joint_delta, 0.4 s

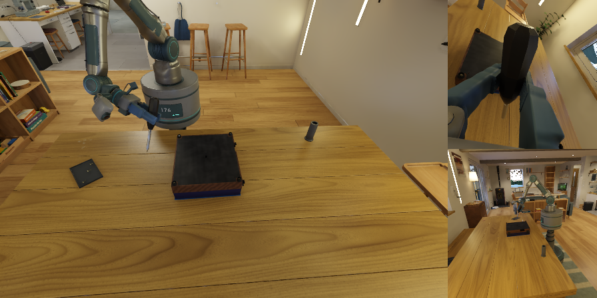R joints 25 35 122 80 68 1, 536 11 1016, 39 83 -40, 89 -25 37, 31. Torso joints 208. Base. Camera 1224 226 1467, -74 7 -67, 7 100 2

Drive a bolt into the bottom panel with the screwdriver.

R445503497444568624469 B500500500
